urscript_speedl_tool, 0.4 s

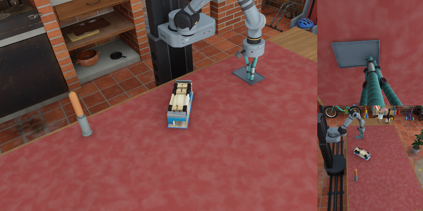R 362 879 1244, 1 100 0, 94 -1 -35, 5. Base. Camera 906, -8 63 77, 99 13 0

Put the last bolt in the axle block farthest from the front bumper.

speedl(in_tool([0.054, 0.024, 0.000, 0.00, -0.01, 1.48]), a=5)
rq_move(255)
set_base([0.000, 0.000, 0.000])
